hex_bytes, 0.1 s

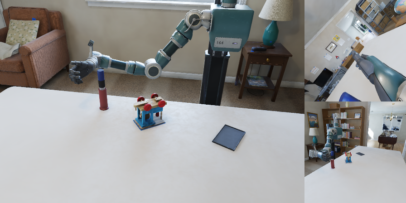R -293 462 1013, 51 0 -86, -86 0 -51, 0, tips 65 96 80, 23 80 105, 4 84 111, -13 78 106, -32 69 91. Base. Camera 662, 1 51 86, 100 -1 0

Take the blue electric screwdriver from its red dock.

7FB7A8867800800800FFF800800800800800800800800800800800800800800800800800800
